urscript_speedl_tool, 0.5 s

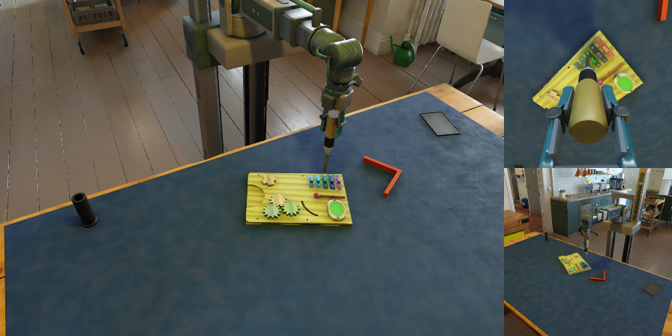R 227 654 882, 0 100 -1, 73 0 -69, 34. Base. Camera 872, 0 67 74, 100 0 0

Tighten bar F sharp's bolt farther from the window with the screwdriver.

speedl(in_tool([0.003, 0.000, 0.012, 0.01, 0.01, 0.00]), a=5)
rq_move(190)
set_base([0.000, 0.000, 0.000])
